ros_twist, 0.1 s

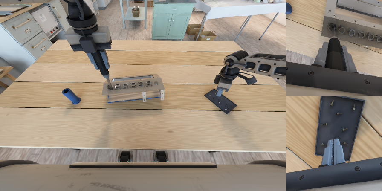R 442 -436 37, -15 -21 -97, -82 57 0, 2. L 417 156 252, 0 0 -100, 13 -99 0, 28. Base. Head 0 55. Camera 112 0 489, 57 0 -82, 0 -100 0

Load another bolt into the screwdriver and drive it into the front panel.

right_twist: {linear: {x: 0.000, y: 0.000, z: 0.000}, angular: {x: 0.00, y: 0.00, z: 0.00}}
right_gripper: {position: 0.000}
left_twist: {linear: {x: 0.000, y: 0.000, z: 0.000}, angular: {x: 0.00, y: 0.00, z: 0.00}}
left_gripper: {position: 0.000}
cmd_vel: {linear: {x: 0.000, y: 0.000}, angular: {z: 0.00}}
head: {pan: 0.00, tilt: 0.00}
